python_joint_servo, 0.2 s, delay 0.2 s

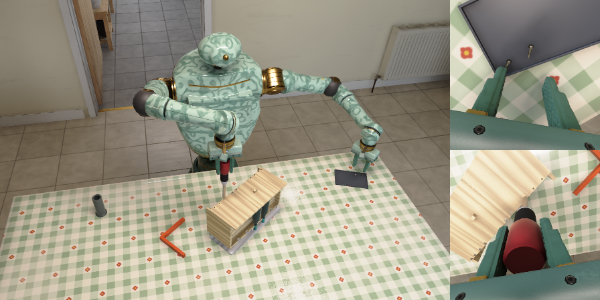R joints 128 15 -105 81 -97 106 28, 519 -52 338, 2 0 -100, 1 -100 0, 36. L joints -29 72 27 85 -130 92 -96, 316 633 43, 0 -1 -100, -82 -57 0, 44. Torso joints 284. Base. Camera 1487 -243 1318, -73 14 -67, 18 98 1
right.servo_j([2.230, 0.262, -1.828, 1.414, -1.689, 1.854, 0.484])
right.gripper.move(0.036)
left.servo_j([-0.502, 1.265, 0.478, 1.481, -2.262, 1.600, -1.672])
left.gripper.move(0.044)
torso.move(0.284)
base.move(0.000, 0.000, 0.000)

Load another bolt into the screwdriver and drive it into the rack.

right.servo_j([2.223, 0.263, -1.829, 1.419, -1.694, 1.845, 0.493])
right.gripper.move(0.000)
left.servo_j([-0.501, 1.265, 0.477, 1.480, -2.261, 1.599, -1.671])
